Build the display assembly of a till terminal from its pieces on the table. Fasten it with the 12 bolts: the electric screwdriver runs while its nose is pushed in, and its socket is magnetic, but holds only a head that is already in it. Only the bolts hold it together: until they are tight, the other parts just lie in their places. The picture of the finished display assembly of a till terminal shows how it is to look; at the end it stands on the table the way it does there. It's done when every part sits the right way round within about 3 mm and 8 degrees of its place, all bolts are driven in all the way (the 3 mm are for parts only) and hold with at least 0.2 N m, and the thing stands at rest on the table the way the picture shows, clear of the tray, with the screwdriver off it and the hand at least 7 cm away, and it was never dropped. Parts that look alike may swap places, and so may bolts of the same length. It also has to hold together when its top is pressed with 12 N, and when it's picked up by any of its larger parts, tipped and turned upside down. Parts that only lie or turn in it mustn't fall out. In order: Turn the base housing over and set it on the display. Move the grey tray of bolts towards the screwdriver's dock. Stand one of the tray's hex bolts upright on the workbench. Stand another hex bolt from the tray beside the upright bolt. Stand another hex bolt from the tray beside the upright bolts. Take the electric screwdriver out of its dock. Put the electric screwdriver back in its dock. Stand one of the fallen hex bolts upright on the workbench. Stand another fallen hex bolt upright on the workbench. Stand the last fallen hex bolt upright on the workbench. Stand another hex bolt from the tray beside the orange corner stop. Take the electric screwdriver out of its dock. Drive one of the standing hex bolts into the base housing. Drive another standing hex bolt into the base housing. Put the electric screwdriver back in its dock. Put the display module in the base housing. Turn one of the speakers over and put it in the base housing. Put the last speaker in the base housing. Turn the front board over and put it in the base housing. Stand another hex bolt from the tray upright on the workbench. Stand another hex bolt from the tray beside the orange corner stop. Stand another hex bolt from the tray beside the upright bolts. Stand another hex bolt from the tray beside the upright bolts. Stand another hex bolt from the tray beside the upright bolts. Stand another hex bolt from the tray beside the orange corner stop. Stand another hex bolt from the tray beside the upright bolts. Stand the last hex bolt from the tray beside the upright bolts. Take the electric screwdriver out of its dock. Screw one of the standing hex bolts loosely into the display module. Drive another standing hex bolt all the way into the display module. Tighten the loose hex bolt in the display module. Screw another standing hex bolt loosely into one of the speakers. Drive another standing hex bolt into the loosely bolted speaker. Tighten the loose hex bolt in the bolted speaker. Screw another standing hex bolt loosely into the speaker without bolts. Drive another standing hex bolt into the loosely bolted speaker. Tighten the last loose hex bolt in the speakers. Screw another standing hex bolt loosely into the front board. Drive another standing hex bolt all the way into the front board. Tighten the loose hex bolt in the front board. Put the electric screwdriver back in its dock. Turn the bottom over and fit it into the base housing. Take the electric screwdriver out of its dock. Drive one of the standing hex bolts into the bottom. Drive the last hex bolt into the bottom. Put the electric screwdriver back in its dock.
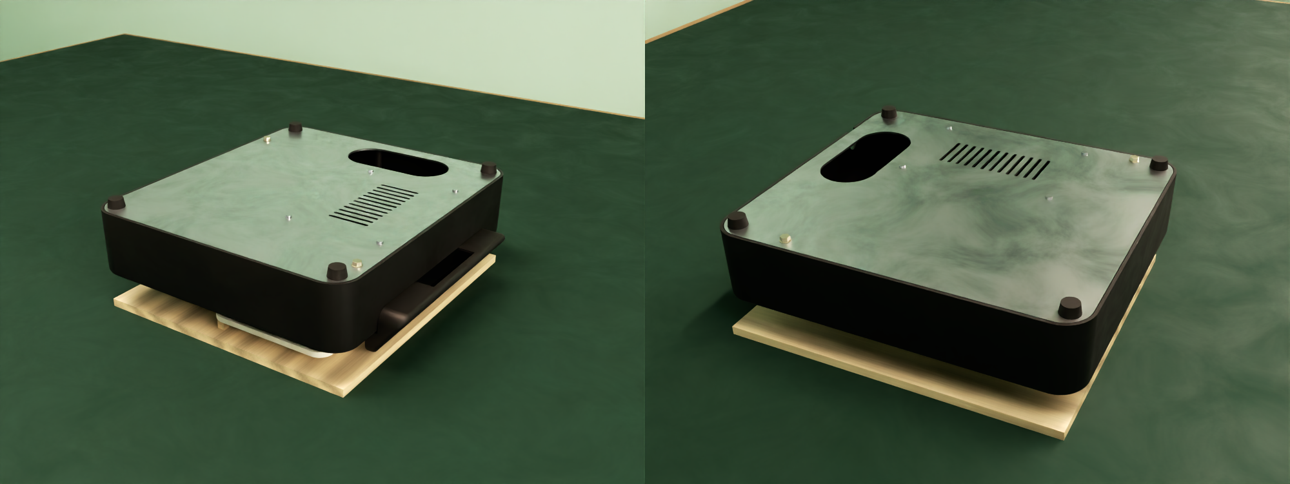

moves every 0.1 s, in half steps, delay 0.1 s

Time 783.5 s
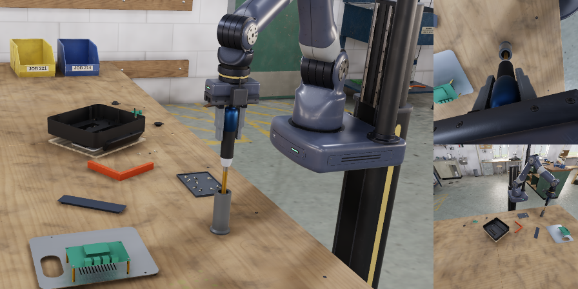C520 R515612570500600500592500539034e555510631

R500554502
R502546504
R504536504
R502526504
R502520504
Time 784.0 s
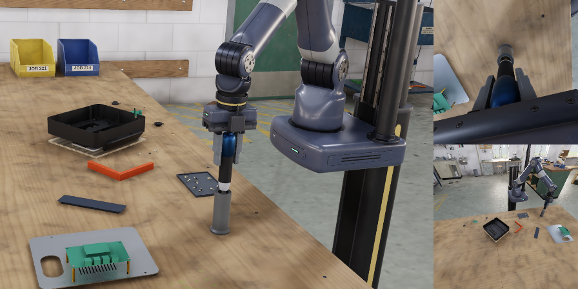C520 R515626570500600500592500539034e551514626

R500512502
R500504502
R502502502
hold
hold
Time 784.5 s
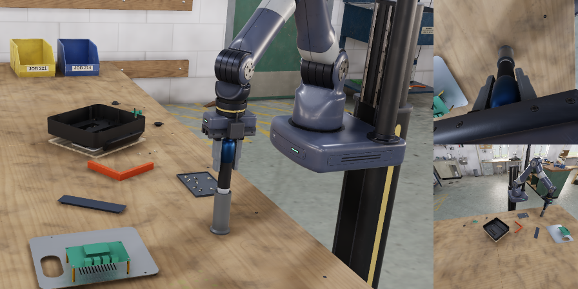C520 R515629570500600501592500539034e550516624

R502498500
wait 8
R502500500498500500518
hold
hold
hold
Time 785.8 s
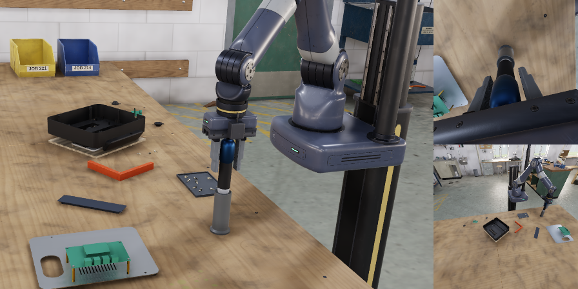C520 R515629570499600500592500539048e550516624

hold
hold
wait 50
R500496502
R500492502
R500486502
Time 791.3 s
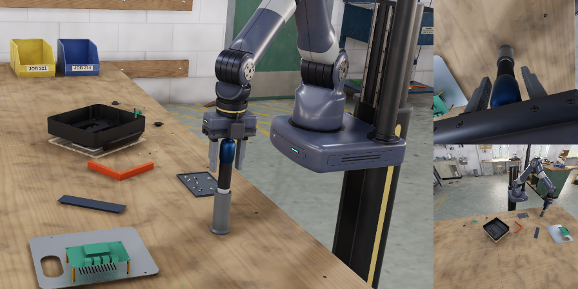C520 R515629570500600500592500539052e550516624

R500474502
R500462502
R498454502
R498452504
R500448502
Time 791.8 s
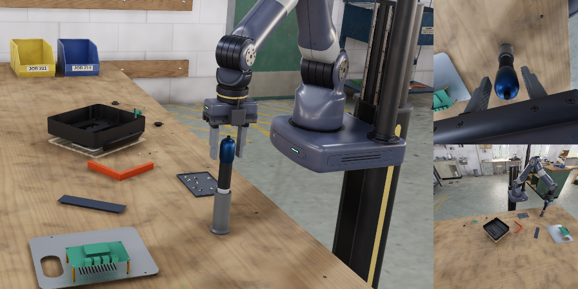C520 R514620570499600500592500539052e552513627

R500448502
R498454506
R496462514500500500504
R487478532502500500500
R479496550506498502504
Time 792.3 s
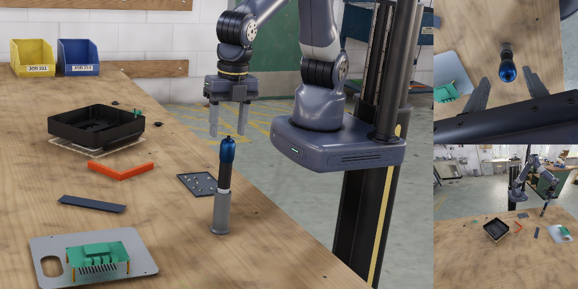C520 R514608572499600500592501539056e555509633

R468510569508498502500
R462518585508498502505
R462524591508498504500
R462528593508500504505
R462532595508500502500
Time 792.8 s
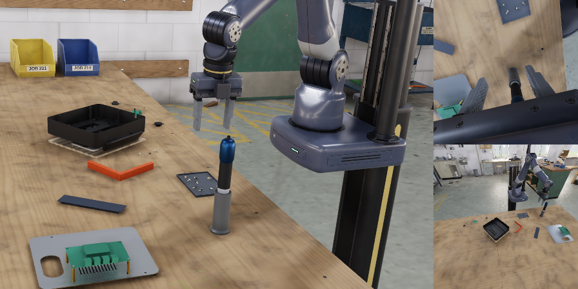C520 R504613592497600507591500541069e553506640

R458532599508500502505
R460528595508500502500
R462528593508500502505
R460532593506502502500
R460534591506502502505
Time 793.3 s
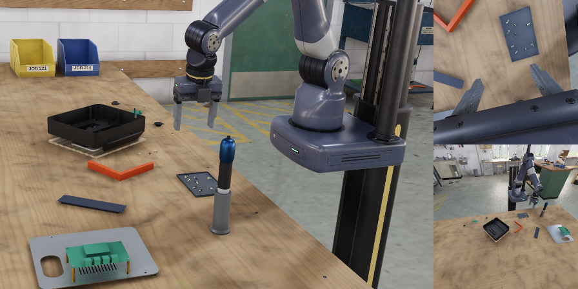C520 R493621618496599514591498540080e547506646

R458532591506502502500
R458528587506502502505
R458528591506502502500
R458530595506502502505
R460530593
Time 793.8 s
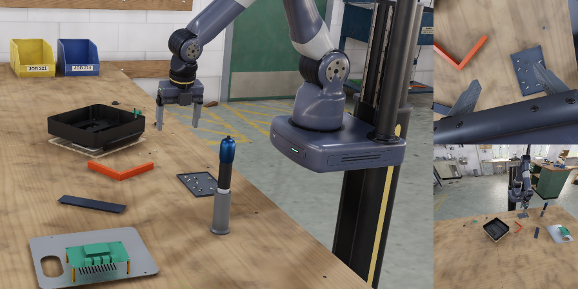C520 R482630643495598519592498538094e537509653

R462530591504500502505
R462528587506500504500
R462526587506500504505
R460528587504500504500
R460530585504498506504
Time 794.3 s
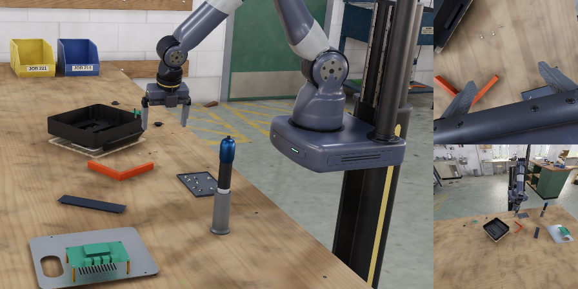C520 R471638668493597522592498538105e527514662

R462530573
R467526561504498504500
R477520543
R487514528
R496506512502500502500
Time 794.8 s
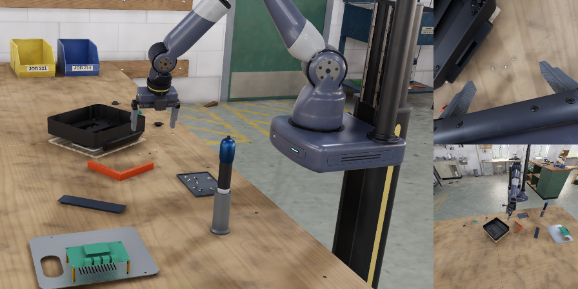C520 R462645684490596525592499539109e518521671

hold
hold
hold
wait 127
R502498502502500500500
R502496502506500500492
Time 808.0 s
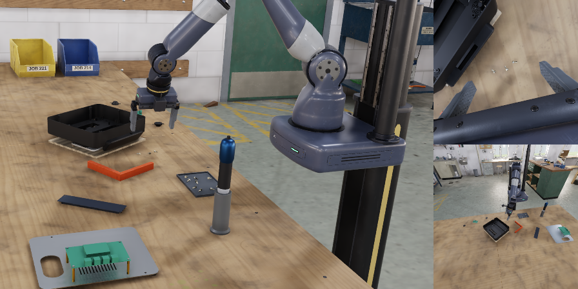C520 R462646686489596525592500539109e518521672

R502498502516498500500
R502500504526496501492
R502504504536494505492
R502506506544492509492
R500508506544488513492
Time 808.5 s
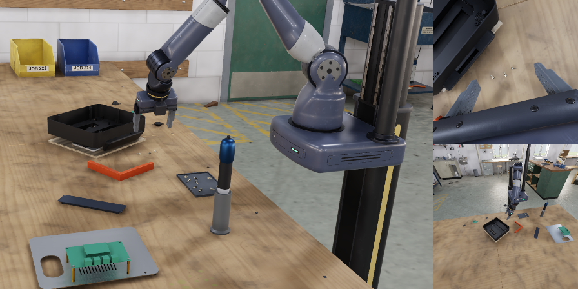C520 R462646687488591539591494541093e516523666

R498508506542484517492
R498508504540482521492
R494508502533478525492
R496508500525476527492
R498510498519476526492
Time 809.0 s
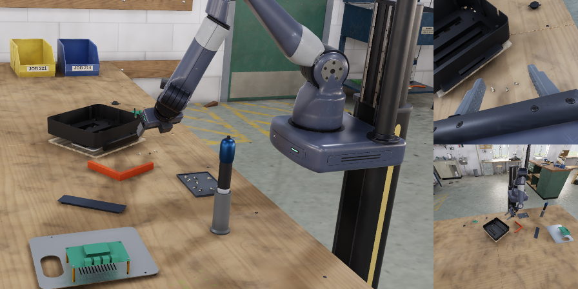C520 R461649688465564569585491551073e510532655

R498516496513478524492
R498520498508482518492
R498518498502488510492
R500512498500494506492
R502506498500498502492
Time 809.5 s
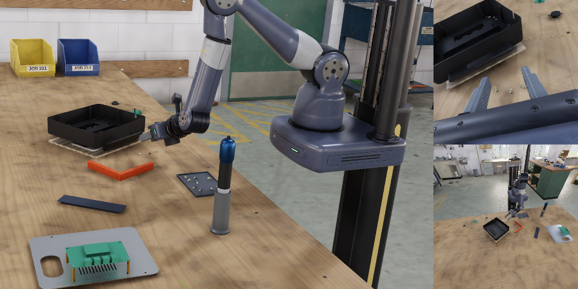C520 R460654687443548567576499565053e505542651

R502502500500500500492
R500498502500500500495
hold
hold
hold
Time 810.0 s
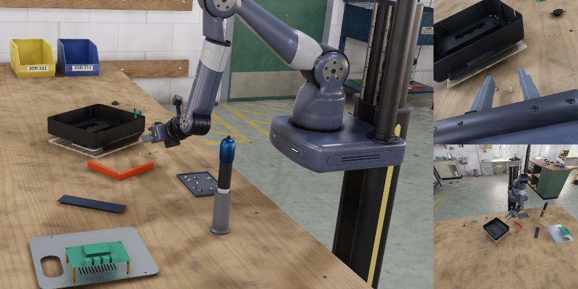C520 R460654687442547566575500566040e504543651

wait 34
R502502500500500500493
R500510500
R500518502500498500492
R500526504500496500500
R502530504500496500492
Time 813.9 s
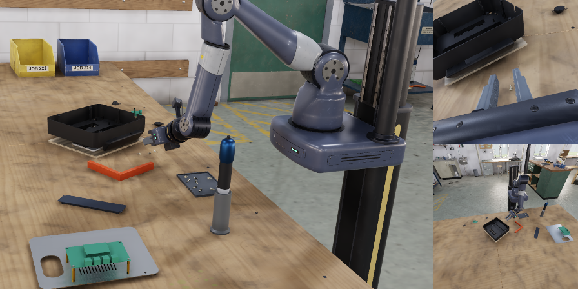C520 R460657687441547566574500567026e503545650

R500524502
R500516500500498500493
R502508500
hold
hold
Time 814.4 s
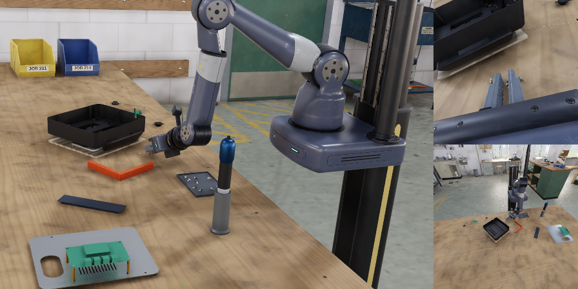C520 R460663687440547565573500568011e501551650

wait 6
R500500500
R500504500
R500508502
R502508502500500502500
R502506502
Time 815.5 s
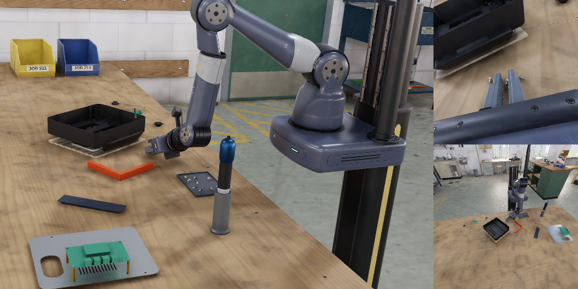C520 R460664687440547565573500568011e500552650

R502506500
R502504500
R502504498
R502500500
hold
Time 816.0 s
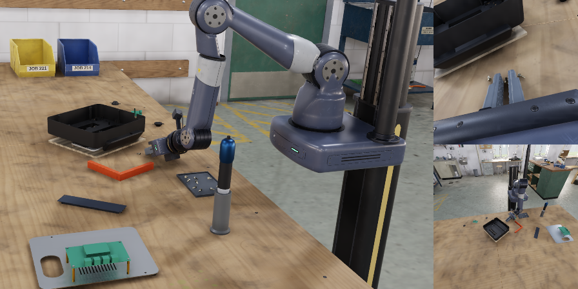C520 R460665687439546565573500568011e499553650

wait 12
R502500500498500500496
hold
hold
R500500498500500500497
hold
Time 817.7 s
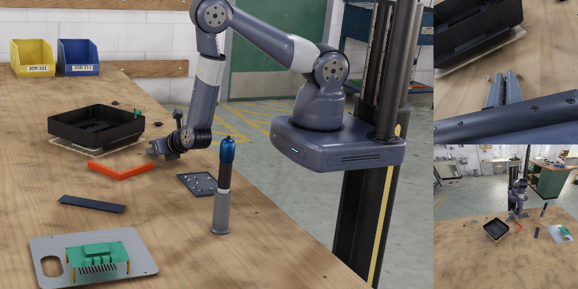C520 R460665687439547565573501568007e500553650

hold
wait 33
R500496500
R500490500
R502482502496504502500
R504478504492510506500
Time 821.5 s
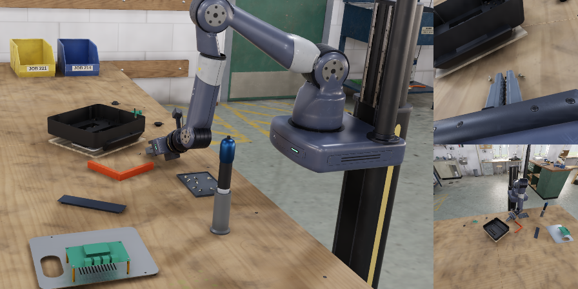C520 R460664687439547565573501568006e500552650

R502480502484520512500
R502486502476530519500
R500488502471538525500
R500494504467542527500
R500496502467544529500
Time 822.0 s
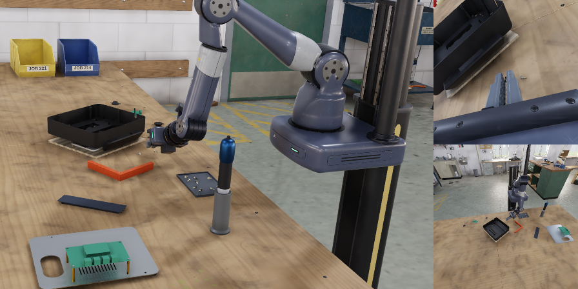C520 R460660687448550569585522548006e503546650

R502498502467544529500
R502500502467544529500
R504500504467546529500
R502498502467546529500
R502498502469546529500
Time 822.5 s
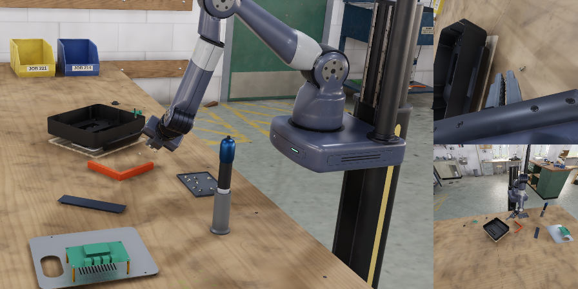C520 R461659688462560571584555498006e504543652

R502498502469546527500
R502498502469548527500
R502498502471548527500
R502500500471548527500
R502498498473548527500
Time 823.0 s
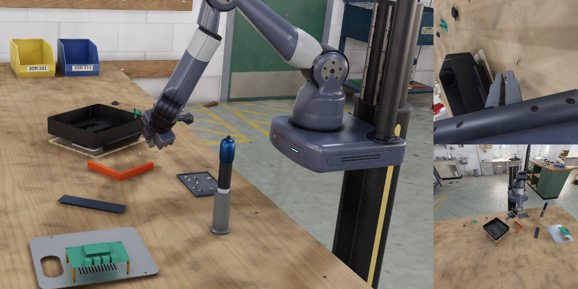C520 R461659688475571566554566448006e505539656

R502498500473550527500
R502498500473550527500
R502498500473550525500
R502498498473552523500
R500498500473552523500
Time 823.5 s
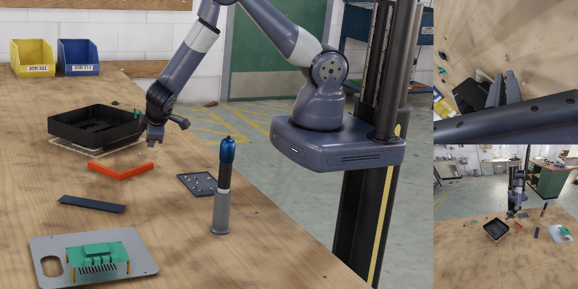C520 R461659687485582555504556418006e507535661

R500498500475552523500
R500498498475554523500
R500498496475554521500
R500498498475554521500
R500498500478554519500
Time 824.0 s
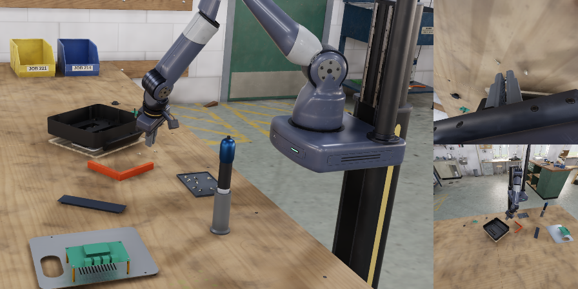C520 R461659687490591541450531419006e508532666

R500496500478554519500
R498500498478552517500
R498506500480546516500
R498514500486536512500
R500520500492524506500
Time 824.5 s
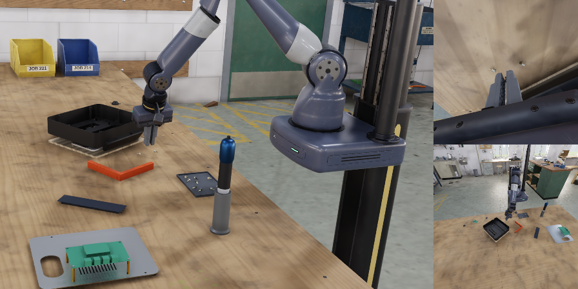C520 R460659686491596527415507447006e509531672

R500520498494512504500
R500516498498504502500
R502512500
hold
hold
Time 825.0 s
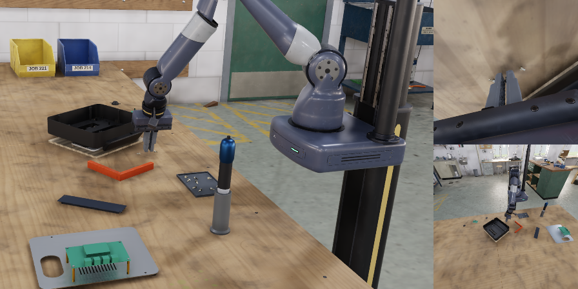C520 R460664686490597523408500461006e507534673

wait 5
R500500500
R500504500
R502506500
R502504500
R502504500
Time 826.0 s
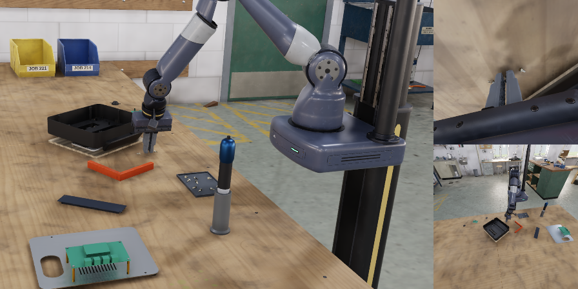C520 R459665686490597523408500461006e506534673

R500506500
hold
R502498500
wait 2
R500500502
hold
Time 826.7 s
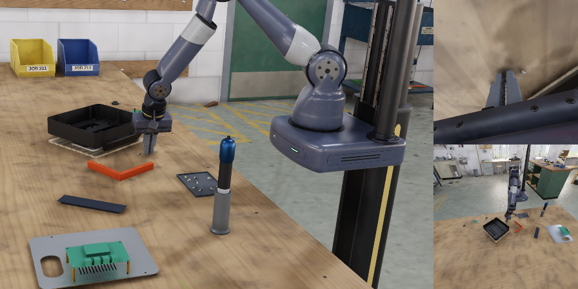C520 R460666686490597523408500461006e506535673

hold
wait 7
R502500500500500500514
R502500500500500500505
hold
hold
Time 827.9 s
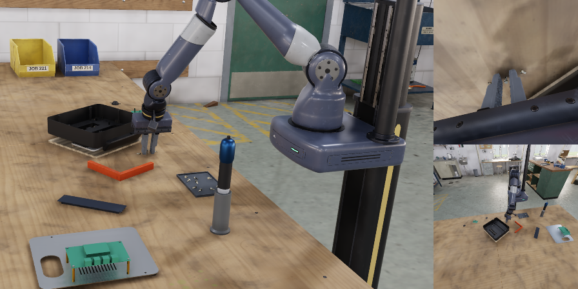C520 R459666686490597523408500461014e506535673

hold
hold
hold
hold
hold
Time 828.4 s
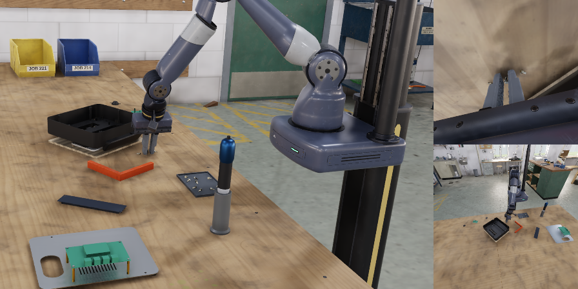C520 R459666686490597523408500461011e506535673

hold
hold
hold
hold
hold
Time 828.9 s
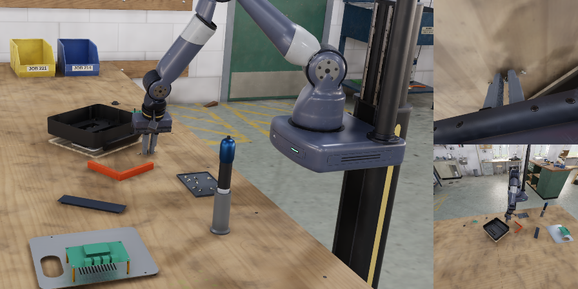C520 R459666686490597523408500461011e506535673

hold
hold
hold
hold
hold
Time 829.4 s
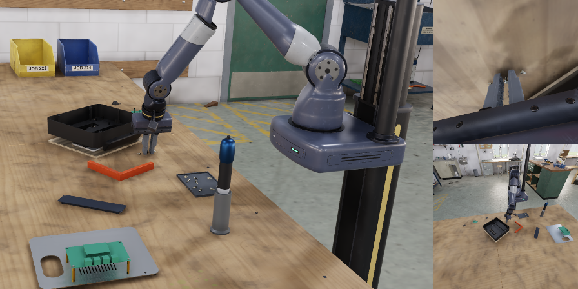C520 R459666686490597523408500461011e506535673

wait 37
R502496500
R502490500
R502484500500498500500
R502476502504490498500
R500474502508480496505
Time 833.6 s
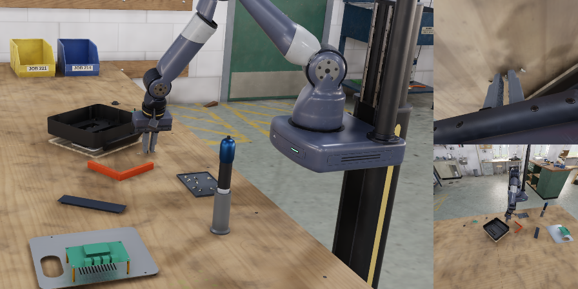C520 R460664686490597523408500460011e507534673

R500480502512468492500
R500488502518458488500
R500492502522452487500
R500494502522448487500
R500494502522446485500
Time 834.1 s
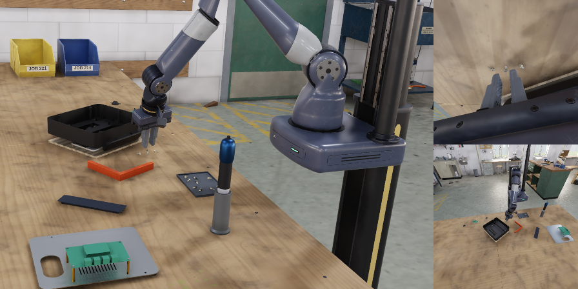C520 R459660686489594531423512437016e508532669

R500492502524446483505
R498494502526446483500
R498494502524448483503
R500494502524450481500
R498494502526450481500
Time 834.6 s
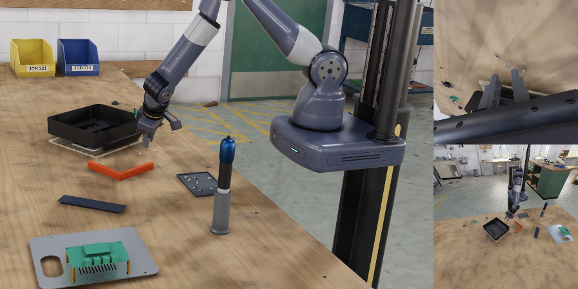C520 R459658687483587547472541413020e508533664

R498494502526448481500
R498494502526450481504
R498492502528452481500
R498492500529450479500
R498492500529452477500
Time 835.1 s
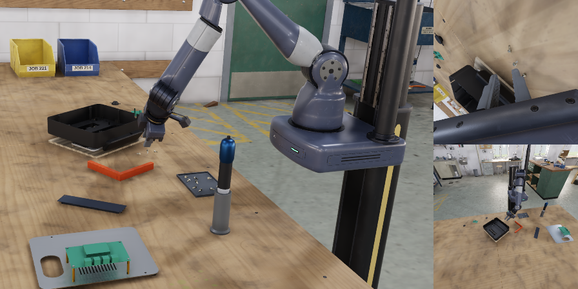C520 R458657687474577558523563426024e508534659

R496492498531452479504
R496494498531452479500
R496494500531452477500
R496492500531454477500
R496492500531454479503
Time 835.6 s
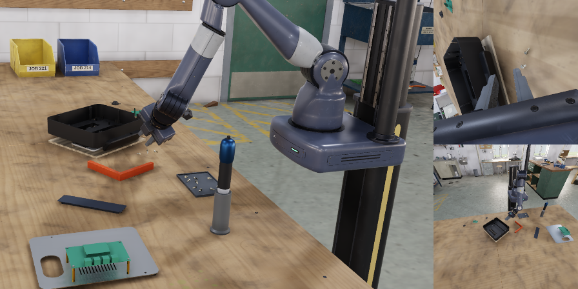C520 R456655687461567563565569467028e507536656

R496492498533454479500
R496494496533454477500
R496494496533456477500
R496492498535456479504
R496492498535454479500
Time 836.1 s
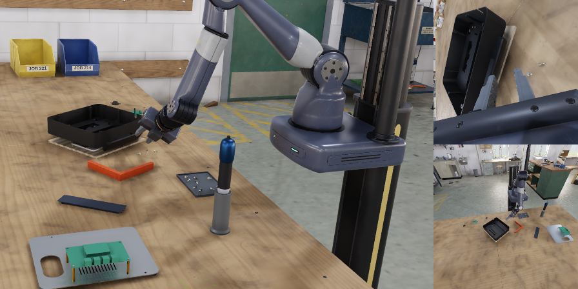C520 R455653686447558562582554520031e507538654

R496494496535454479500
R496494498534456481500
R496494498536456481504
R498496496534458481500
R498502494532462485500
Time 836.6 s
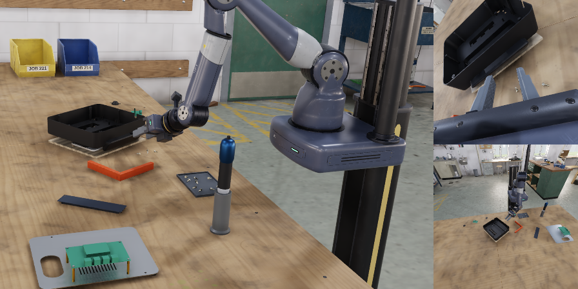C520 R453652685432550554571523567039e505539656

R498508496524470489500
R500512500516480492500
R500512500508488496500
R500510500504496498504
hold
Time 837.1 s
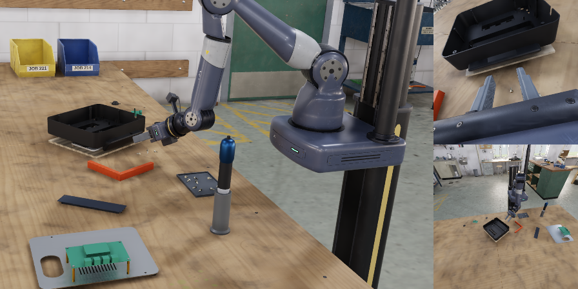C520 R453654684425547546553501585039e503542658

hold
hold
R502498500498500500504
R502500500498500500497
hold
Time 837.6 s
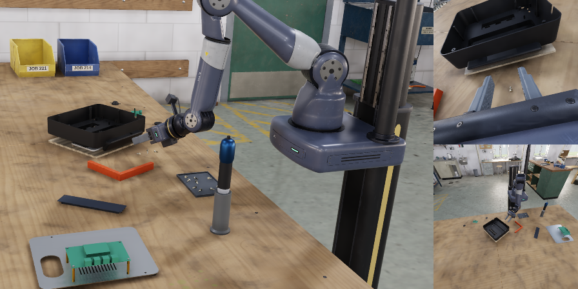C520 R453655684425547546552500585043e503543658

hold
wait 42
R500496500
R500494500
R500494502
hold
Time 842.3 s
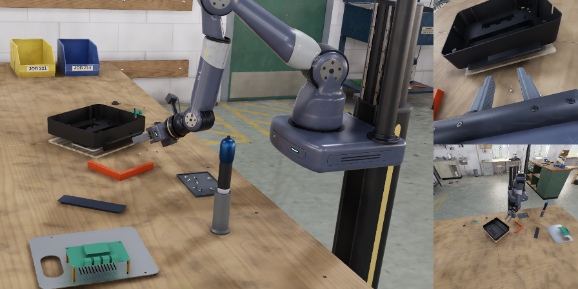C520 R453654684425547546552500585040e503542658

R500500502
R500504500
R500506500
hold
hold
